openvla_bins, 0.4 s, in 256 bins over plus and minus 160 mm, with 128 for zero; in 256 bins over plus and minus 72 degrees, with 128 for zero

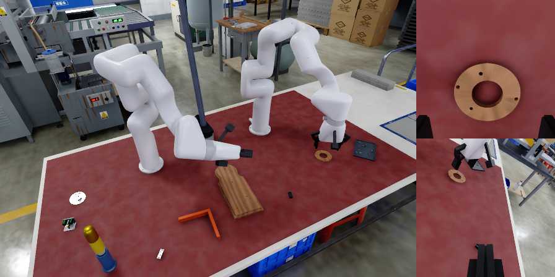R 149 58 962, 94 10 33, 33 6 -94, 0. L 579 38 1205, 7 76 64, -98 -9 20, 89. Camera 858, -6 -80 -60

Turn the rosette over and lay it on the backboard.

128 128 128 128 128 128 1 128 135 134 129 128 127 255
